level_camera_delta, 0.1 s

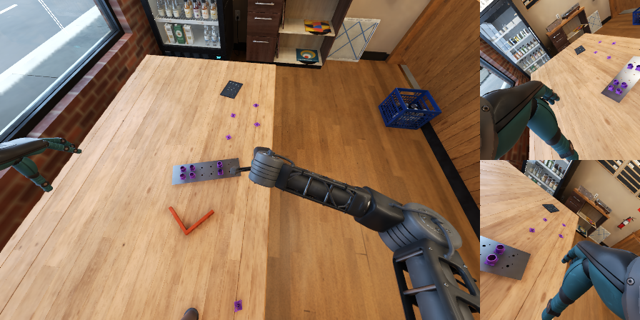R 66 563 286, 1 100 0, 15 0 99, 68, tips 15 -10 124, 15 103 125, 6 43 74, -10 40 66. L -493 407 204, 0 100 0, -14 0 -99, 96, tips 15 12 123, 21 -106 124, 4 -106 125, -13 -107 122. Base. Head 8 61. Camera 692, 0 87 49, 100 0 0

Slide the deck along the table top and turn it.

R453511515501491500463t500529504i500472504m500500497r500500497 L500500500500500500500 B500500500
